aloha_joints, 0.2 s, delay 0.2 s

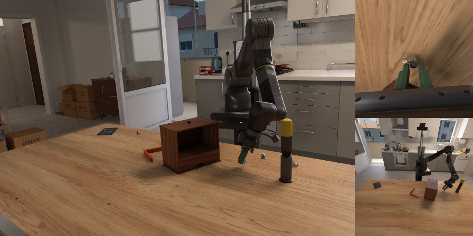R joints -31 64 79 -22 55 126, 554 152 39, -6 -40 -92, 98 17 -14, 17. Torso joints 495. Base. Camera 1688 466 503, -86 -45 -23, -45 89 -7
[-0.547, 1.116, 1.387, -0.392, 0.960, 2.194, 0.16, 0.495, 0.000, 0.000, 0.000]

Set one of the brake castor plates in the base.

[-0.632, 1.157, 1.436, -0.683, 1.009, 2.355, 0.14, 0.495, 0.000, 0.000, 0.000]
